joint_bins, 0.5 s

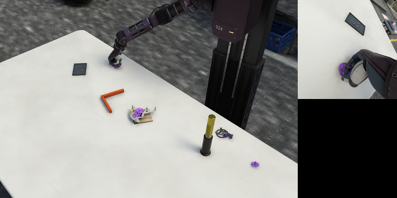R joints -17 50 15 58 45 -49 32, 235 -598 7, -17 25 -96, 44 -85 -29, 0, tips 15 30 91, 16 46 92, 5 37 57, -9 35 51, -18 34 46. Torso joints 771. Base. Camera 1355 557 1164, -58 -47 -66, -63 77 1

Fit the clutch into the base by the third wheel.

112 133 137 149 130 118 137 0 128 128 128 128 128 128 128 128 128 128 128 128 128 128 128 128 128 128 128
